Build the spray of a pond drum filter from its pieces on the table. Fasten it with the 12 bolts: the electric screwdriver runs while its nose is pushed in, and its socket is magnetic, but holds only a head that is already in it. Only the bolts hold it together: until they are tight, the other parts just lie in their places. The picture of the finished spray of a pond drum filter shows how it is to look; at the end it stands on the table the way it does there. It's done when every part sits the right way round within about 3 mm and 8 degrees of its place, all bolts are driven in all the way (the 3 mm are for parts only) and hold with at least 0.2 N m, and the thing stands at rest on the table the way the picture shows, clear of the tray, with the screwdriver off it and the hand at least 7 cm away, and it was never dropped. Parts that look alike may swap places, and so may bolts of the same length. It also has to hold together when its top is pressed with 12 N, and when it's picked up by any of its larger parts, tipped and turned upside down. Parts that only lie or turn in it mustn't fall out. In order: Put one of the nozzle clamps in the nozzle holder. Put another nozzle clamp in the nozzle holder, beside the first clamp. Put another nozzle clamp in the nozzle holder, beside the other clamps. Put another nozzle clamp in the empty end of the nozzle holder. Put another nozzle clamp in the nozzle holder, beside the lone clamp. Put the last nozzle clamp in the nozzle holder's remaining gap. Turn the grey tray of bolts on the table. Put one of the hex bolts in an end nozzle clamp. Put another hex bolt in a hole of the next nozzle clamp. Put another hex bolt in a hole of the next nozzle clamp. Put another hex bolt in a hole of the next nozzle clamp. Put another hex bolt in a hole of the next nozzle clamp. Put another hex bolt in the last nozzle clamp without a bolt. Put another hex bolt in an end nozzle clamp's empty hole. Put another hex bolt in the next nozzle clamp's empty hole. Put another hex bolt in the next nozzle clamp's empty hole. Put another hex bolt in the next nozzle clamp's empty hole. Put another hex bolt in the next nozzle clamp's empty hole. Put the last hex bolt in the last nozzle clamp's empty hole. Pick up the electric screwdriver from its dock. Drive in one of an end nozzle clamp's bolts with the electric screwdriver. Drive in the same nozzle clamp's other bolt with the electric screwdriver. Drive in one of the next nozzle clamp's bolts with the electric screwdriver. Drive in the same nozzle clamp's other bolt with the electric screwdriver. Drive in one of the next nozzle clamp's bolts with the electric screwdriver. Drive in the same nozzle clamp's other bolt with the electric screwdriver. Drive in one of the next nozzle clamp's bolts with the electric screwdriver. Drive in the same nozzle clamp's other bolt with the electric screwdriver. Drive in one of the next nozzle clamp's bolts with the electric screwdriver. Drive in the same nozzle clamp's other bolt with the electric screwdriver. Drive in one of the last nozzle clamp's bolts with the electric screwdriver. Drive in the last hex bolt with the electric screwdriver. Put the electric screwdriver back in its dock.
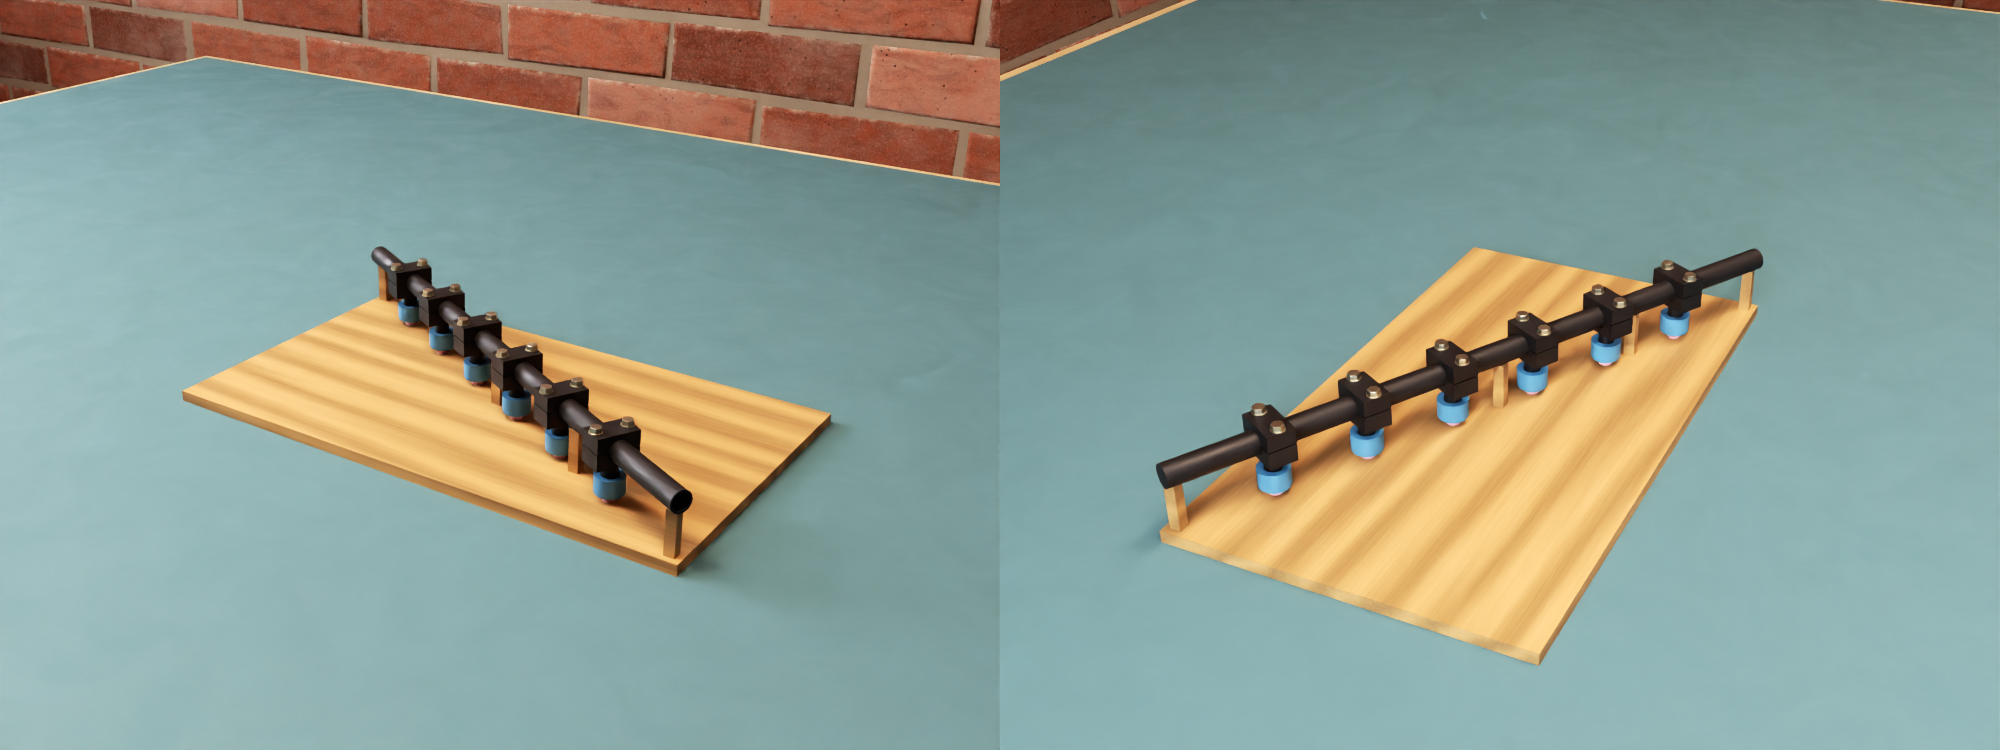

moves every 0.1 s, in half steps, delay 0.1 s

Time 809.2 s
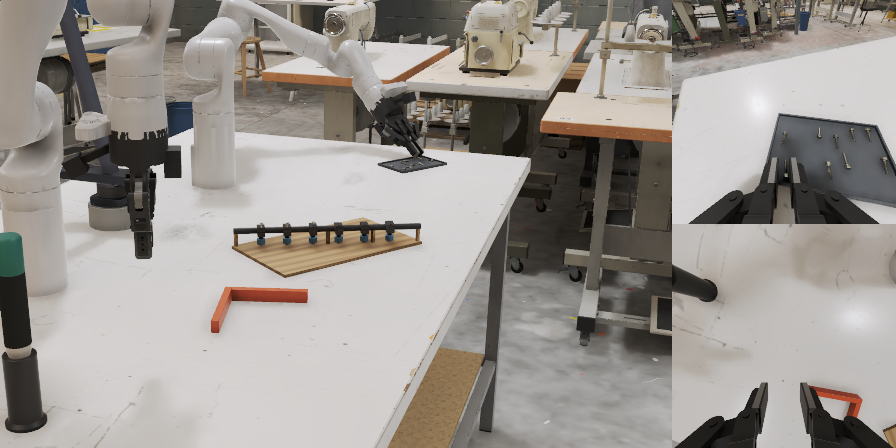C518 R434604536500600499486501599034e403470586 L553638816555565447430500428011e434561856

hold
L501498504
L501498502
L500498500
L499498498
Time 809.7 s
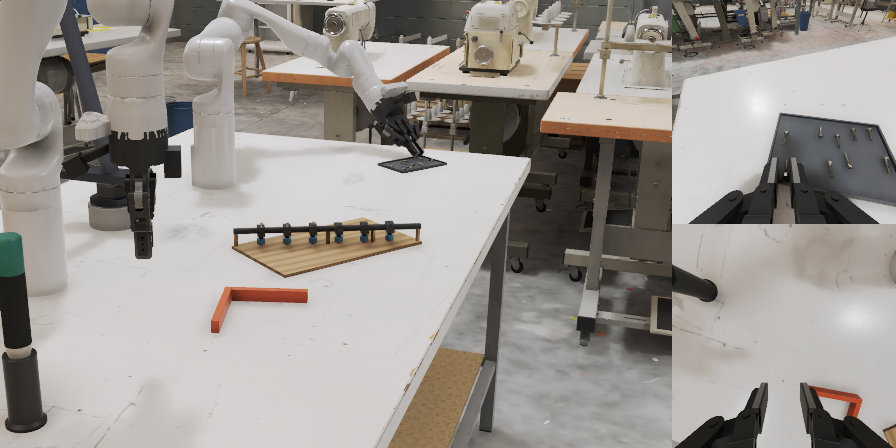C518 R434604536500600499486501599034e403470586 L553638817555565447431500428011e435561856

L499498496
hold
hold
hold
hold
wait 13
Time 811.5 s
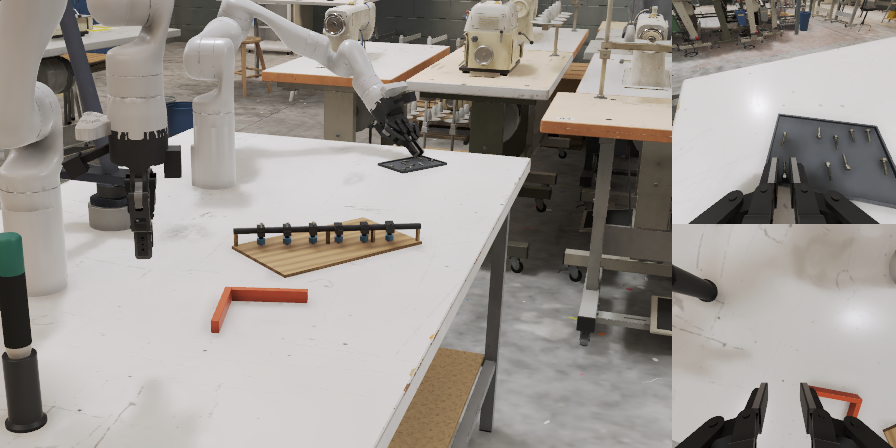C518 R434604536500600499486501599034e403470586 L553638816555565447431500428011e434560856

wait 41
L500502500
L500504500499502498500
hold
L499504498
L499502498
L499504498
L499504498500500500489
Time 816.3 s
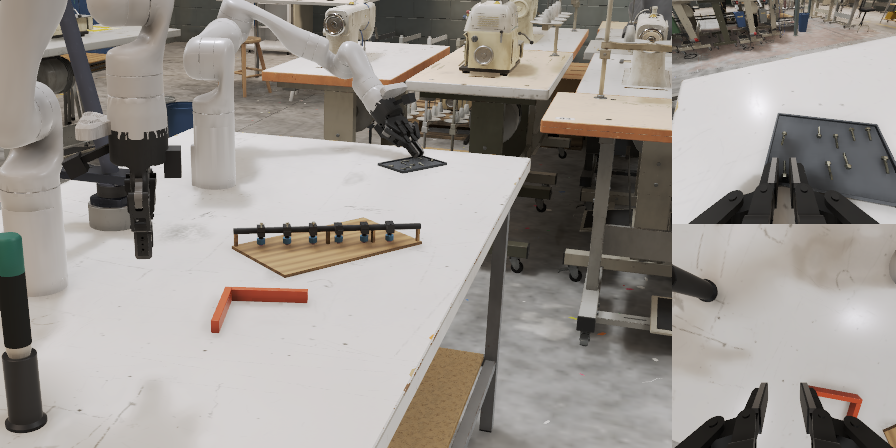C518 R434604536500600499486501599034e403470586 L553638816555565447430501429011e434562856

hold
hold
hold
hold
hold
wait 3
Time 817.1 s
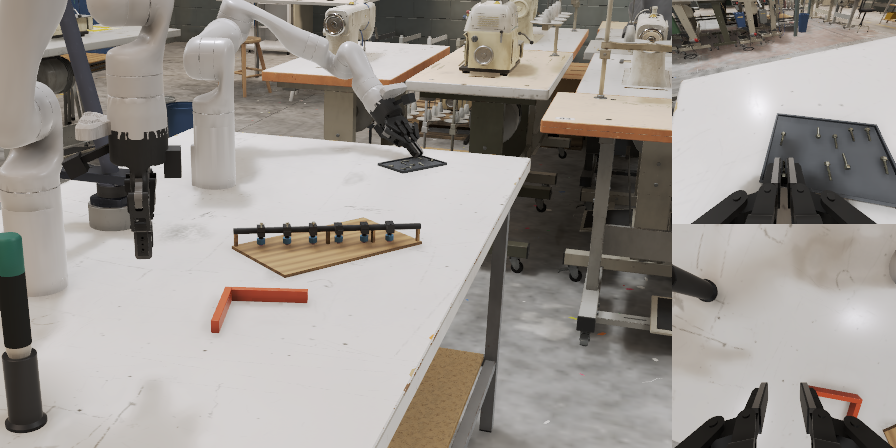C518 R434604536500600499486501599034e403470586 L553638816555564447430501429006e434562856

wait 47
L498500501
L498496501
L496490495501502502500
L496482484503504503500
L492478465506508506500
L483476447510514509500
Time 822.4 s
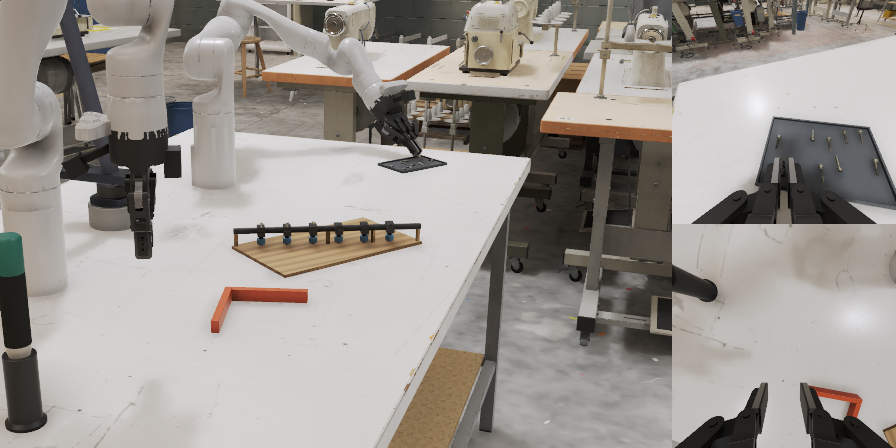C518 R434604536500600499486501599034e403470586 L552636814553566447429501430006e434559856

L476476428512518510500
L472478415515520514500
L469480403516524515500
L468480403518524515500e557414465
L468482403519524512500
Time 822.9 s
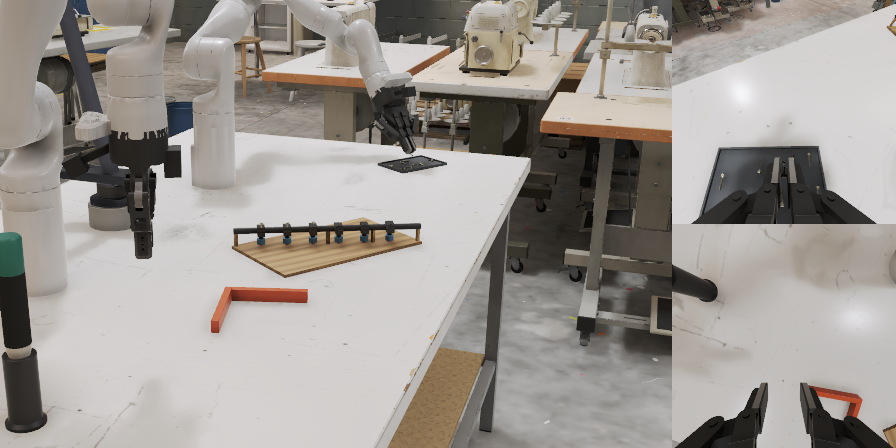C518 R434604536500600499486501599034e403470586 L545630793536578448418500443006e444539851

L469484401519524512500
L469488401521524512500
L468490403521524512500
L468490403520524510500
L469488401520526508500
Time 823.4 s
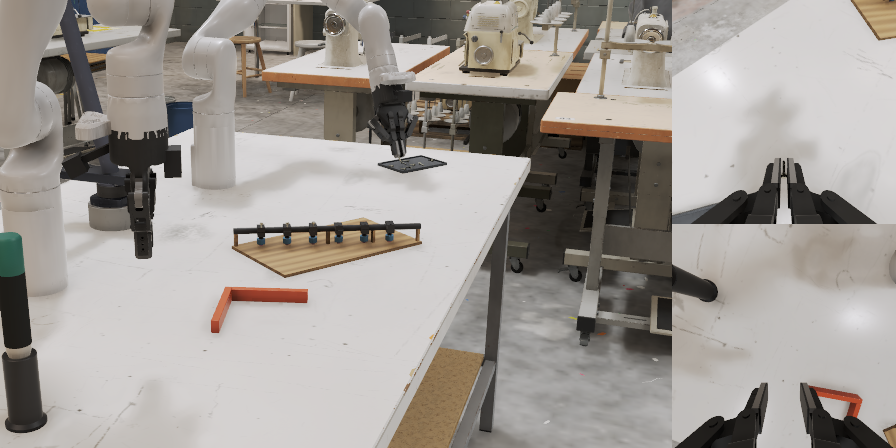C518 R434604536500600499486501599034e403470586 L537627767517589458407500462006e462517836

L468488399522526507500
L469488401524524506500
L468488403524524506500e567444391
L468490403523524505500
L467492401522524503500
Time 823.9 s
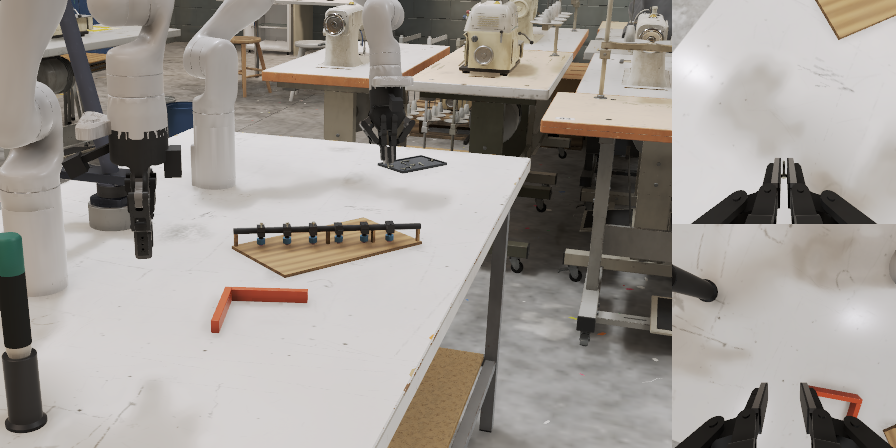C518 R434604536500600499486501599034e403470586 L529624742504597474401499483006e481500810

L468492399522524503500
L468490399523524500500
L468490399523524500500e546482373
L468490399523524500500
L471488402523524498500
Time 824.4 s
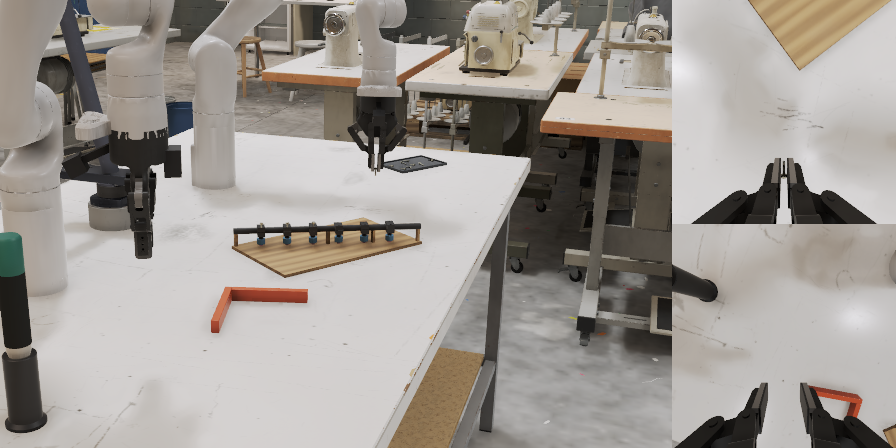C518 R434604536500600499486501599034e403470586 L520622716499600495400499505006e494492778

L471492402522524496500
L471496402524524496500
L468502399524524496500e528526365
L468502399523524494500
L469502401523524494500
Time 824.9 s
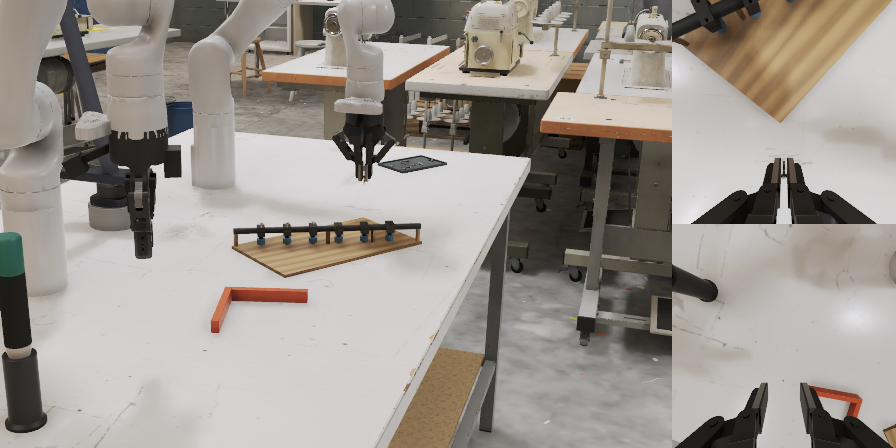C518 R434604536500600499486501599034e403470586 L513621690503599515403499526006e502494745

L471500402523524492500
L471500402522524490500
L471500400522524490500
L469502401520524491500e471552370
L469506401519524489500
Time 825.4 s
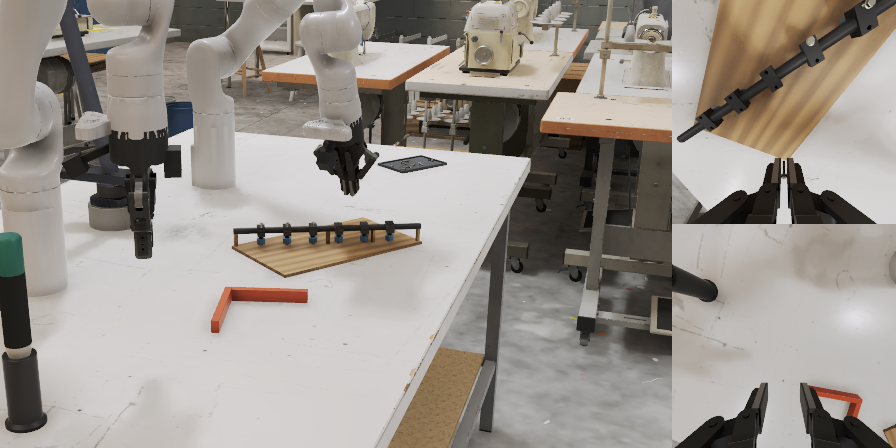C518 R434604536500600499486501599034e403470586 L505621664514593532411498545006e500504710

L472510410517522488500
L476512426515520488500
L485514446512516492500
L488516462509512495500
L494516479
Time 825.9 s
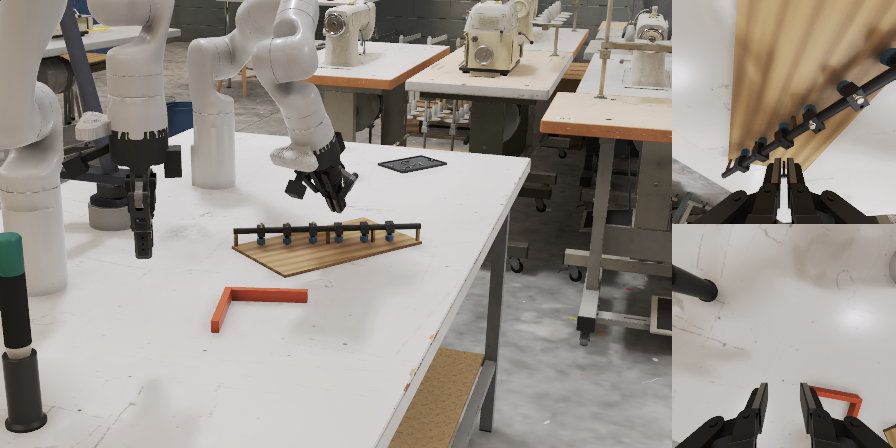C518 R434604536500600499486501599034e403470586 L499623645528587541420498559006e489517683

L497516492
L499510498
hold
hold
hold
hold
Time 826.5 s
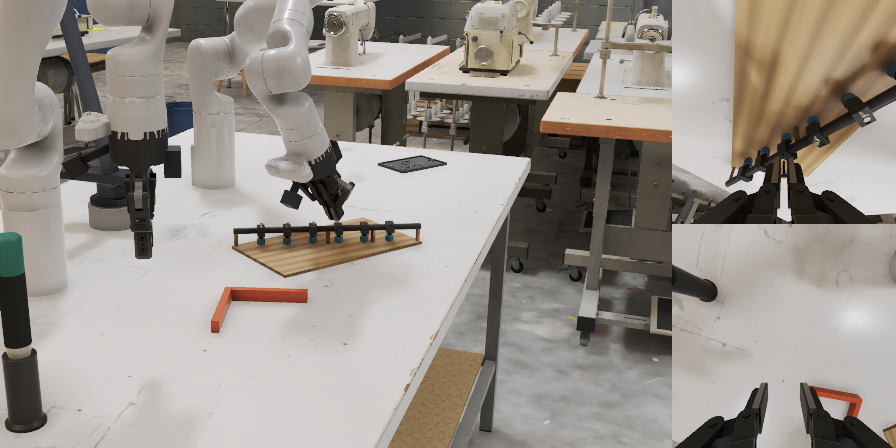C518 R434604536500600499486501599034e403470586 L498626643530586542420498561006e487520679

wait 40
L500502500499500498500
L500506500501500497500
L499508498
L499510498501500497500
L502510499501500497500
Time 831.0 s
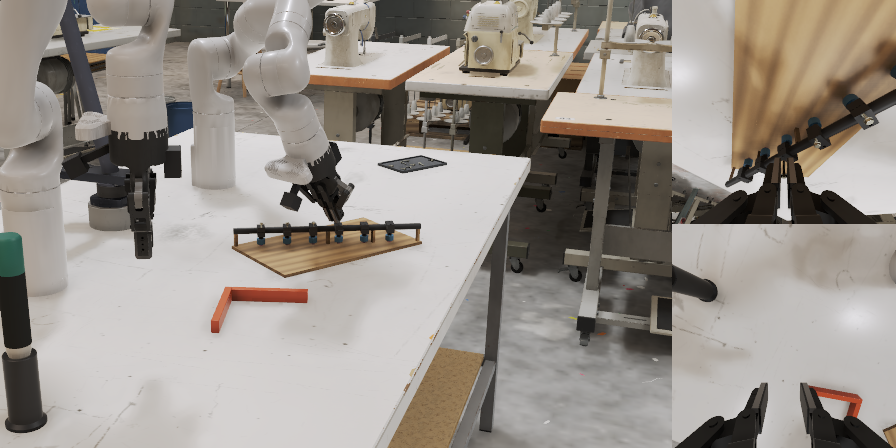C518 R434604536500600499486501599034e403470586 L498627643530585542420498561006e487521678

L500508500
L500506500
L500502500
hold
L501502502
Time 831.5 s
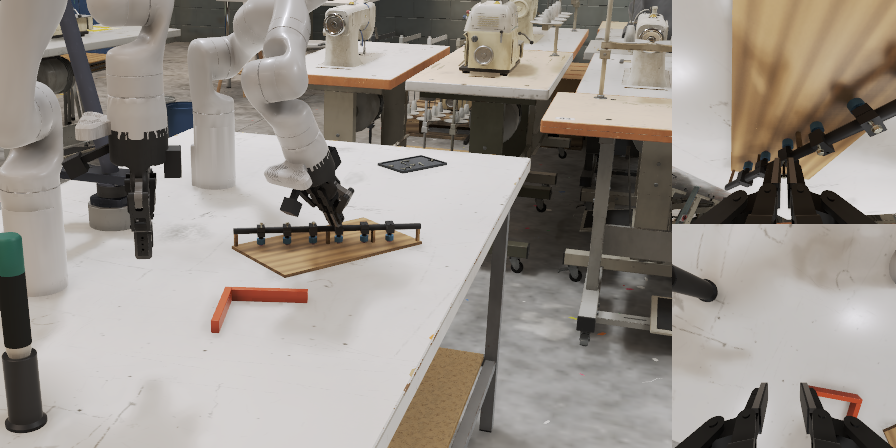C518 R434604536500600499486501599034e403470586 L498628643531585543420499561006e487522677

hold
hold
L500502500e507506502
hold
hold
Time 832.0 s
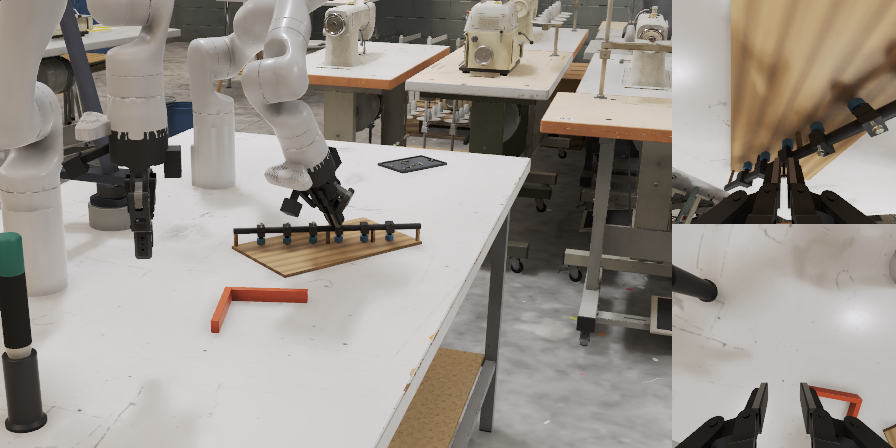C518 R434604536500600499486501599034e403470586 L499629643531585542420499561006e487522677

L500500500
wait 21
L500502500
L500504500
hold
L502502499
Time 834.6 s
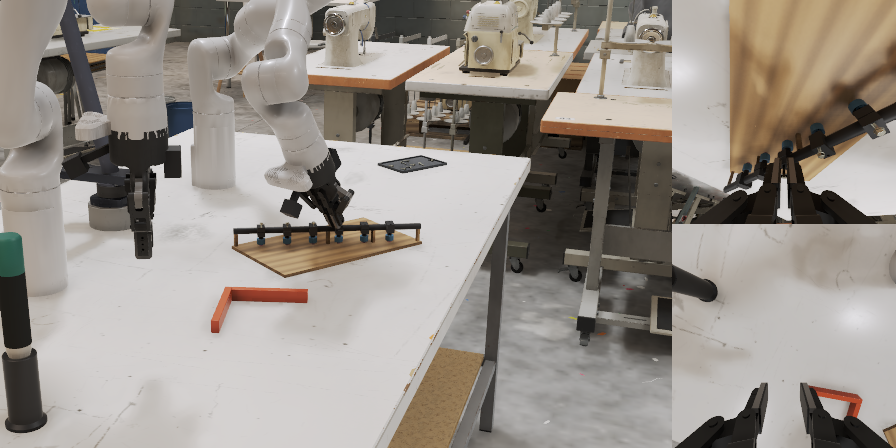C518 R434604536500600499486501599034e403470586 L499629643531585543420499560006e488523677

hold
L502502499
L501502502
hold
hold
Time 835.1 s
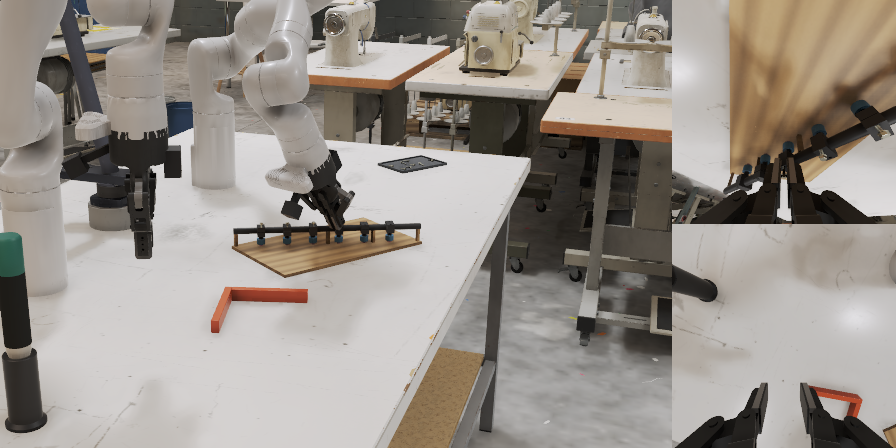C518 R434604536500600499486501599034e403470586 L499630643531585543420499560006e488523677

L500498500
hold
L497500499
hold
hold
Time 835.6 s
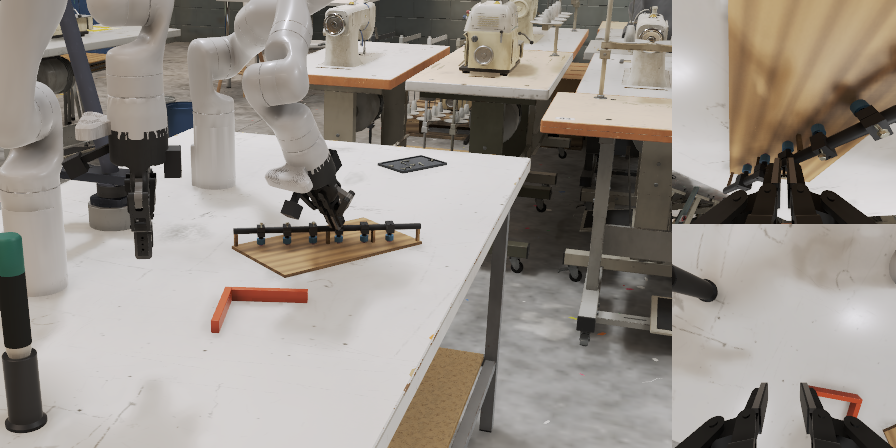C518 R434604536500600499486501599034e403470586 L499630643531585543420499560006e488523677

L502500499
hold
hold
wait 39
L500500500500500500514
L500500500500500500505
